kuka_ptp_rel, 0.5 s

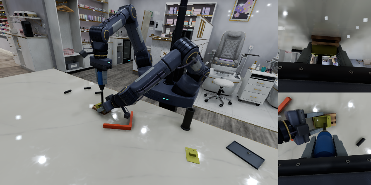R joints -17 31 -12 83 -15 69 15, 516 -197 935, 0 0 -100, -6 -100 0, 37. L joints -17 70 6 73 43 38 71, 526 -181 778, -5 -78 -63, 100 -6 0, 51. Torso joints 430. Base. Camera 979 289 1192, -79 -44 -43, -52 85 8

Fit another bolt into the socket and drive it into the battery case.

R: PTP_REL {A1 -1.35, A2 -1.97, A3 0.33, A4 -4.27, A5 0.03, A6 6.51, A7 -0.15}
R: GRIP(0.0)
L: PTP_REL {A1 0.04, A2 -0.46, A3 0.20, A4 0.38, A5 0.08, A6 -0.15, A7 -0.21}
L: GRIP(72.5)
